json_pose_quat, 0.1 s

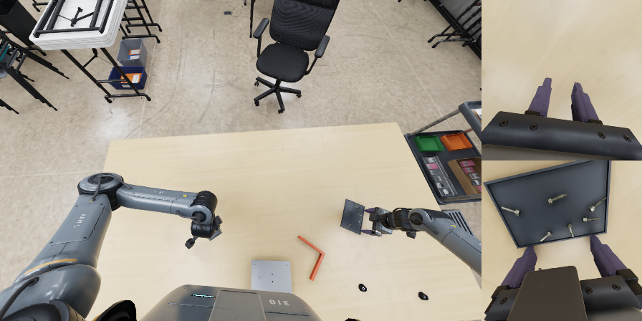R 264 -625 18, 0 -3 -100, 94 -34 1, 94. L 196 118 97, -1 -1 -100, 81 59 -1, 36. Base. Camera 215 3 868, 36 2 -93, 7 -100 0
{"right": {"position": [0.264, -0.625, 0.018], "rotation": [0.012, 0.819, 0.573, -0.008], "gripper": 0.094}, "left": {"position": [0.196, 0.118, 0.097], "rotation": [0.001, -0.451, -0.892, 0.006], "gripper": 0.036}, "base": [0.000, 0.000, 0.000]}

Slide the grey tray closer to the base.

{"right": {"position": [0.278, -0.591, 0.015], "rotation": [0.003, 0.804, 0.594, 0.002]}, "left": {"position": [0.197, 0.121, 0.097], "rotation": [0.001, -0.451, -0.892, 0.005]}}
